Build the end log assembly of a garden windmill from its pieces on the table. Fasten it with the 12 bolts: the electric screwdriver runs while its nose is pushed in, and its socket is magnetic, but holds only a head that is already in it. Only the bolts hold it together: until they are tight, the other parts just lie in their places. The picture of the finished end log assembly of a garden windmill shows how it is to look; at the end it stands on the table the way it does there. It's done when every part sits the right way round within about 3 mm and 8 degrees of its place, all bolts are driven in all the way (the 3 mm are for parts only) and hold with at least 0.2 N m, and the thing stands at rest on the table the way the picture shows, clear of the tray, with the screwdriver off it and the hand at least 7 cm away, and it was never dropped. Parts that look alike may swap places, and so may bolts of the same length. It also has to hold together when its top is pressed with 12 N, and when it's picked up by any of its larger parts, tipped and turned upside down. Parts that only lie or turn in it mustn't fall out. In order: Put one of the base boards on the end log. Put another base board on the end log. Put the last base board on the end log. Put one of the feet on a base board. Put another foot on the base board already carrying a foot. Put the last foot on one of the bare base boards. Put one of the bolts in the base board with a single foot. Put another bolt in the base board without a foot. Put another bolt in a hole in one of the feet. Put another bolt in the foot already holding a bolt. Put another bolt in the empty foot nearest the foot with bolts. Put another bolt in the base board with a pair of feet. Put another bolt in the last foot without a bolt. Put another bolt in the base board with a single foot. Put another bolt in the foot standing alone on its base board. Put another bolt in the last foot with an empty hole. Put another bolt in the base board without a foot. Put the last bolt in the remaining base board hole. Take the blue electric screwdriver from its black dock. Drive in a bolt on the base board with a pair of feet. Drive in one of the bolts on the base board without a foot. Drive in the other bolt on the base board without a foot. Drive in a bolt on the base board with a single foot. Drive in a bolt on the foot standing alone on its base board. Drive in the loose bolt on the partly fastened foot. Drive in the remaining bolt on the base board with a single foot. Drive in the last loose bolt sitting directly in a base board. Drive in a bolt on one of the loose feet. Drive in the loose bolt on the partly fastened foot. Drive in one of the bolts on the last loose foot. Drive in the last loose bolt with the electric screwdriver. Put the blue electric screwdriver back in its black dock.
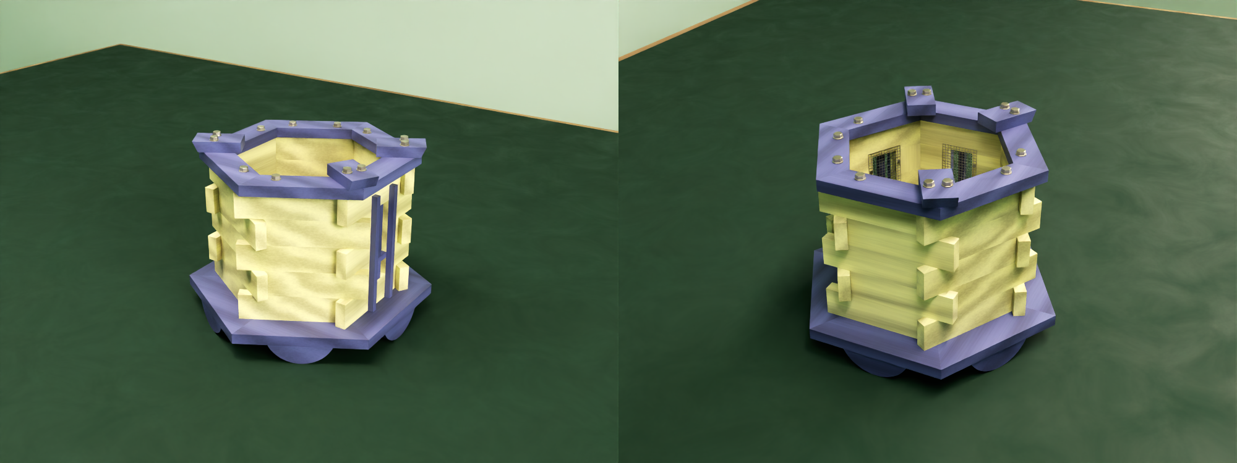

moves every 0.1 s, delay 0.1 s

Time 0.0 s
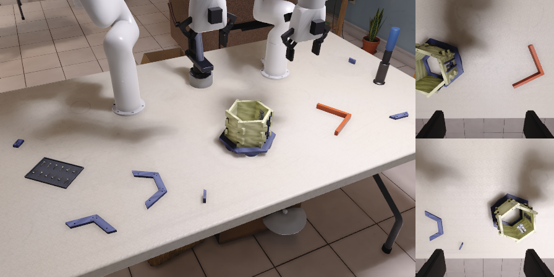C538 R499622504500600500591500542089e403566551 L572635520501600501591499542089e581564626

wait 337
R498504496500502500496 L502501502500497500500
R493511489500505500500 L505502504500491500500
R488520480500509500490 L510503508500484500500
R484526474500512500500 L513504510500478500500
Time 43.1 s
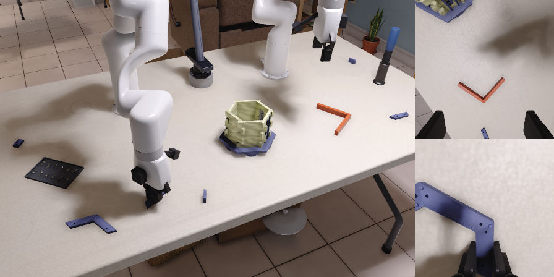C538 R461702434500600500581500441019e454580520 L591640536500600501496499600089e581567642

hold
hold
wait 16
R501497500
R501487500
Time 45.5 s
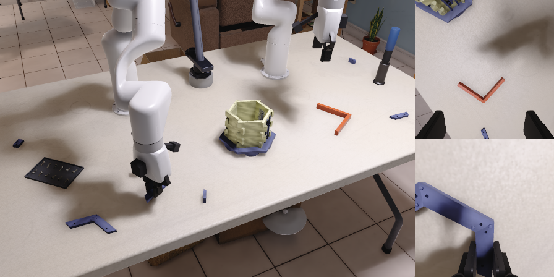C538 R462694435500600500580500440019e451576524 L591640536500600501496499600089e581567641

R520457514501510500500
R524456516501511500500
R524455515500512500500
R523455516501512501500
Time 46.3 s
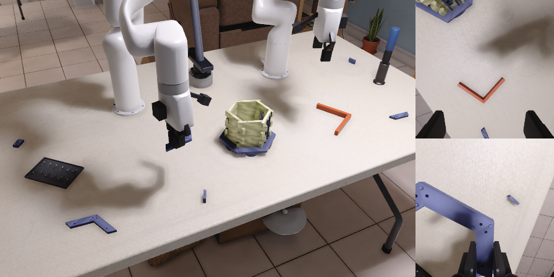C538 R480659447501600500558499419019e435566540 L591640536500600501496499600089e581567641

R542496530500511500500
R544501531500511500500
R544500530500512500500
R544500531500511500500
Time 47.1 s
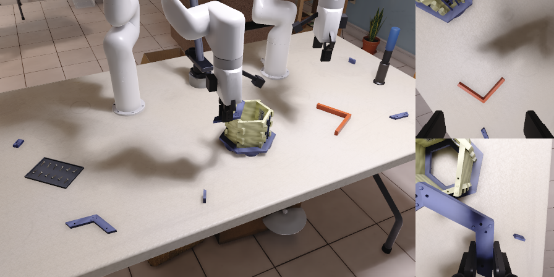C538 R514657472500600500529500404019e440567544 L591640536500600501496499600089e581567642

R542505529500511499500
R535506524500509500500
R525508518500507500500
R514513511
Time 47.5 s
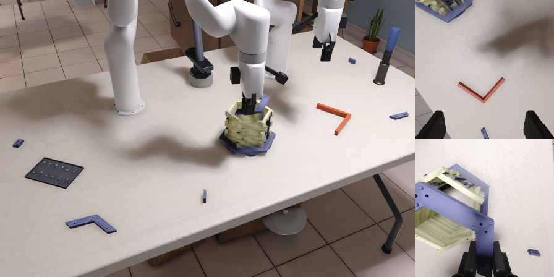C538 R530659484500600500513500401019e448569547 L591640535500600501496499600089e581567641

R504516504
R500511500
hold
hold
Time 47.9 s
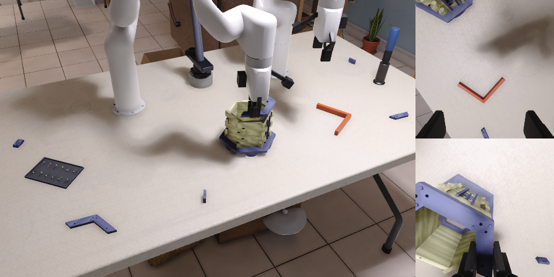C538 R533664487500600500510500401019e452570547 L591640536500600501496499600089e581567642

R499500499500501500500
hold
hold
hold
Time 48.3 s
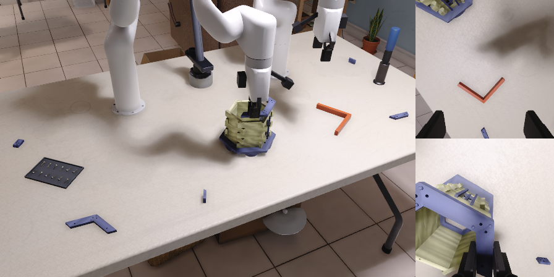C538 R533665487500600500510500400019e452570547 L591640536500600500496499600089e581567642

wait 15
R500501500
R501503500
R501506501
R500506501
R500505500
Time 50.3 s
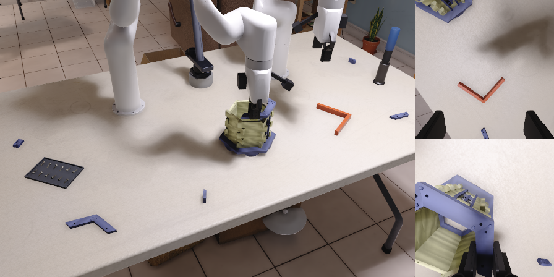C538 R534666487500600500510500400019e453571547 L591640536500600500496499600089e581567642

R500505500
R500506501
R500506500
R500505500
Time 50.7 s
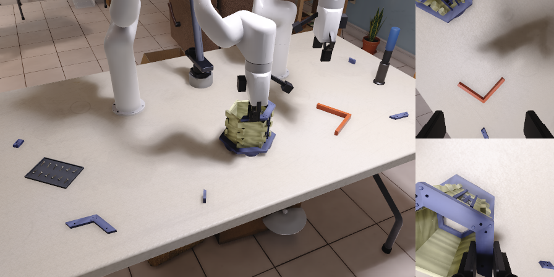C538 R534668487500600500510500400019e453571547 L591640536500600500496500600089e581567642

R500505500
R500504500
R500504499
hold
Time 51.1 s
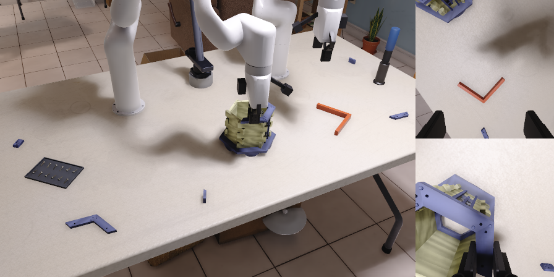C538 R534670487500600500510500400019e454571547 L591640536500600500496500600089e581567642

R500503500
R500500500
hold
hold
hold
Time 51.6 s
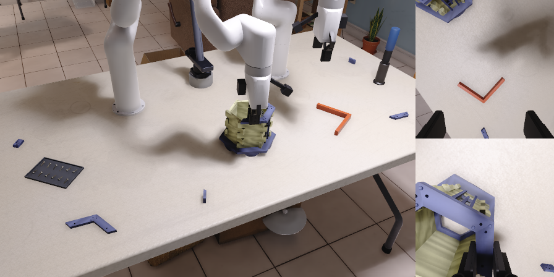C538 R534671487500600500510500400019e454571547 L591640536500600500496499600089e581567642

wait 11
R500500500500500500515
R500500500500500500508
hold
hold
hold
hold
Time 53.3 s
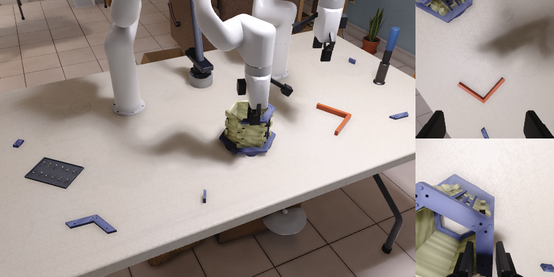C538 R534671487500600500510500400027e454571547 L591640536500600500496499600089e581567642

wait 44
R501495500
R501485500
R499476498
R490478492500502500500
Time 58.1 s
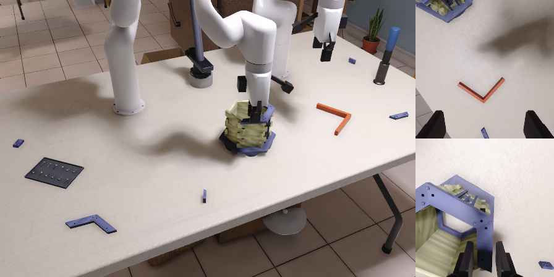C538 R534667487500600500510500400027e453571547 L591640536500600501496499600089e581567642

R478484485500504500500
R465491476500506500500
R459494471500507500504
R456497470500508501500
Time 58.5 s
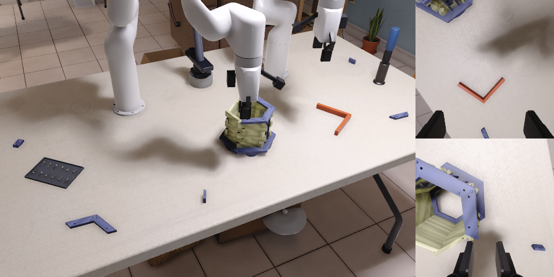C538 R524661479500600499504499400027e446568546 L591640536500600500496500600089e581567642

R455497469500508500500
R457498469501508500500
R456499468500508500500
R457499468500507500500
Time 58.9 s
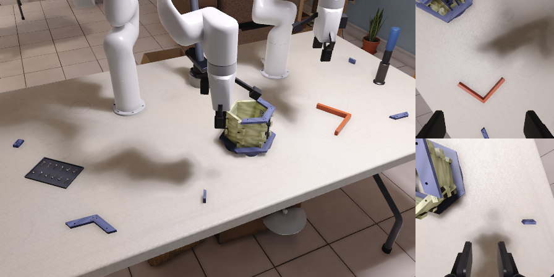C538 R505660466500600500492500400031e439566543 L591640536500600500496500600089e581567642

R456500468500507500500
R456500468500508500500
R456500471500508500500
R455500470500508500500
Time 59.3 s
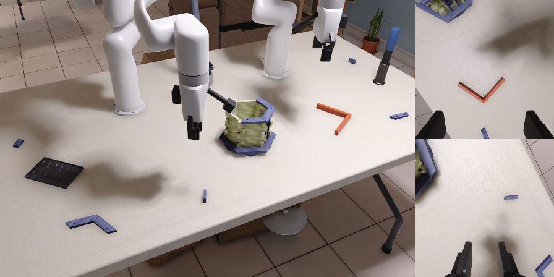C538 R488660454500600500482500402031e435566541 L591640536500600500496500600089e581567642

R456499470500508500504e506502494
R459500470500508500500
R460500471500508500500
R457503469500508501497
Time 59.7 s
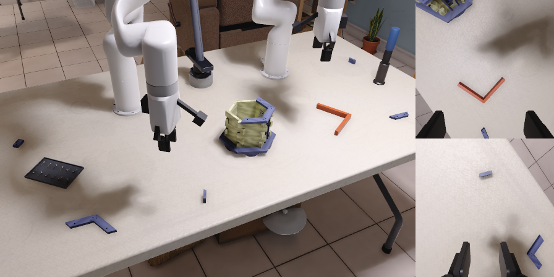C538 R470660441501600500471500404035e437567539 L591640536500600500496500600089e581567642

R457507470500507500500
R461513472500507500500
R461519472499508500500
R465527475499508500500
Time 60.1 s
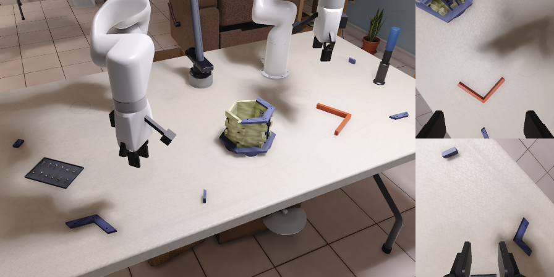C538 R453663429500600500460500408033e443570532 L591640536500600500496500600089e581567642

R466533477500508500500
R466536477500508500500
R468536477499507500500e511523468
R470533478499507500500
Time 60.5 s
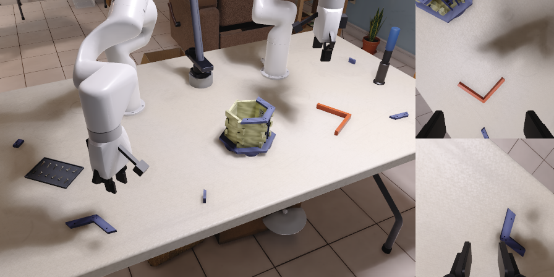C538 R439677419500600501450501413033e449577520 L591640536500600500496500600089e581567642

R474530480499507500504
R479522485499506500500
R487516489
R494508495499501500496
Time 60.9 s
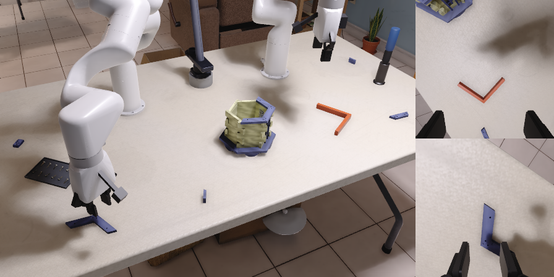C538 R429688412500600500443500418037e450586508 L591640536500600500496500600089e581567642

hold
hold
R501499500500500500500
hold
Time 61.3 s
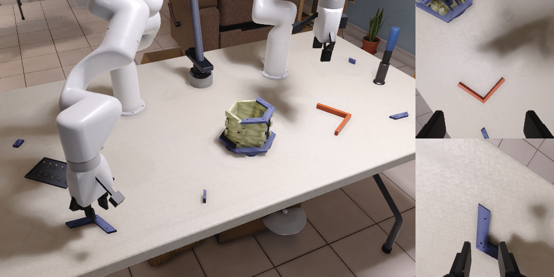C538 R428689411500600500442500418034e450587507 L591640535500600500496500600089e581567642

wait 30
R502505499500502500500
R505515499500505500500
R506524499500506500500
R504525499500504500500
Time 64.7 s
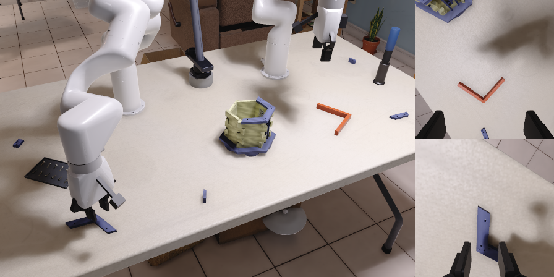C538 R429691410500600500440500420034e451588506 L591640536500600500496500600089e581567642

R501520499500502500500
R501514500
R500510500
R499506500
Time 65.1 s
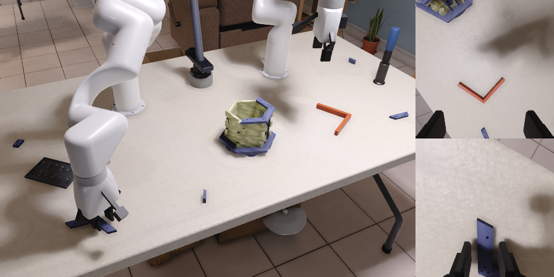C538 R430700410500600500437500423034e452592503 L591640536500600500496500600089e581567642

R500504500
R500501500
hold
R500500500500500500478
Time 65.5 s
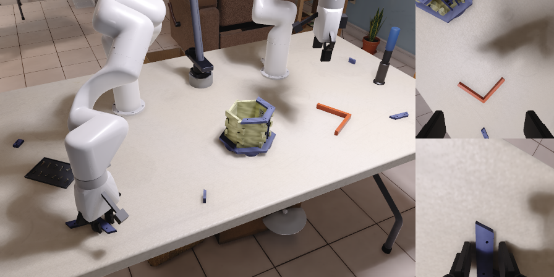C538 R430702410500600500437500423034e452593502 L591640536500600500496500600089e581567642

hold
hold
hold
hold
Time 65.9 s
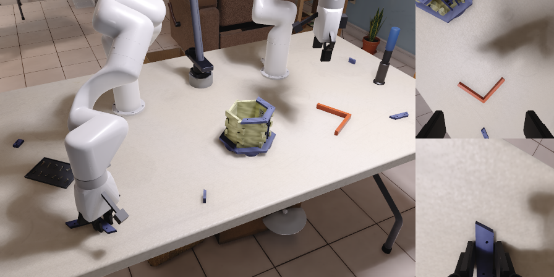C538 R430702410500600500437500422021e452593502 L591640536500600500496499600089e581567642

hold
hold
hold
hold
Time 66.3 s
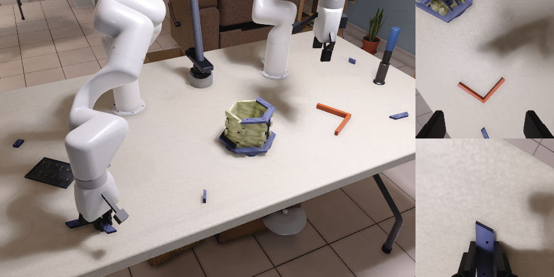C538 R430702410500600500437500422019e452593502 L591640536500600500496499600089e581567642

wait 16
R500497500
R500486501
R501474502500499500500e500488511
R505466507500495500500
R512466515500491500500
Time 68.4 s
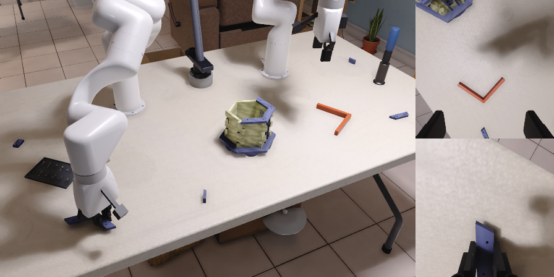C538 R430696410500600499437500422019e452590504 L591640536500600501496499600089e581567642

R518463520500486500500
R523459525500482500500
R524460527501481500500e490473536
R525461528501481500500
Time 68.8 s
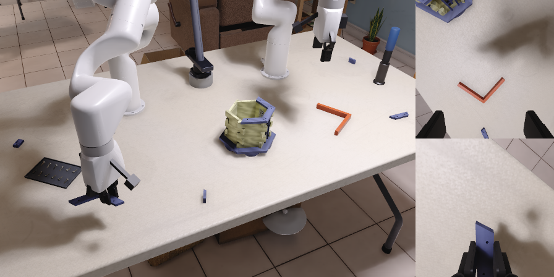C538 R436681418501600499453499412019e449580516 L591640535500600501496499600089e581567641

R525462527501481501500
R526462527501481501500
R528467530501480501500
R529474533501480500500
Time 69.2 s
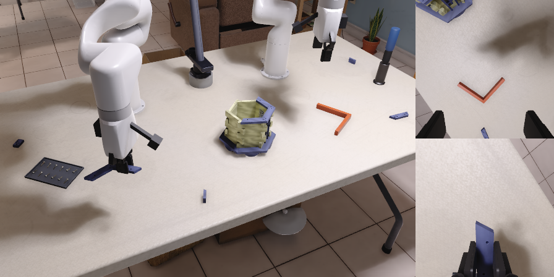C538 R447665430501600499478499402019e441570531 L591640535500600501496499600089e581567641

R532482536501480500500
R534490537501481500500
R535496539500481500500
R534498540500481500500
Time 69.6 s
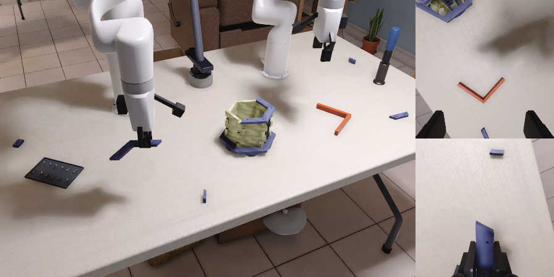C538 R460657444501600500506500400019e427565541 L591640536500600501496499600089e581567641

R535499541500481500500
R537500542501481500500
R537501542500481500500
R536502541500481500500e489501502
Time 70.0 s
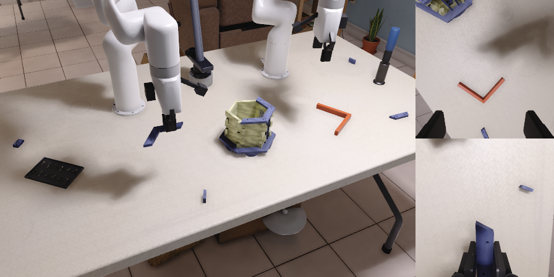C538 R474657461501600500533500406019e416564546 L591640536500600501496499600089e581567641

R536501539500481500500
R534501537501481500500
R536502538501481500500
R538502538500481500500
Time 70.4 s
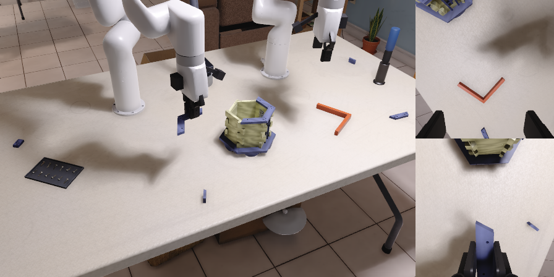C538 R489657477500600500558500418019e414565547 L591640536500600501496499600089e581567642

R538502539500481500500
R536502539500481500500
R536503541500480499500
R534505540500482499500
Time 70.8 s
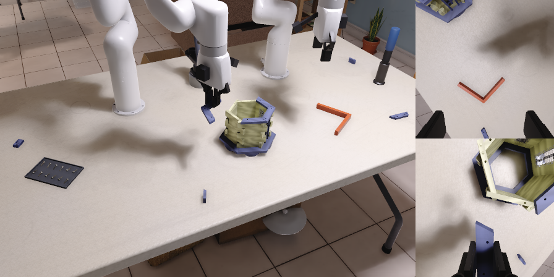C538 R504658494500600500578500437019e417564547 L591640536500600501496499600089e581567642

R530507534501484500500
R522509524500488500500
R512513512
R504515504500498499500
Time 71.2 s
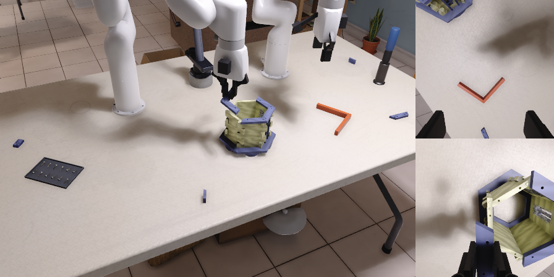C538 R516661508500600500590500457019e424564548 L591640536500600501496499600089e581567641

R499510500
hold
hold
hold
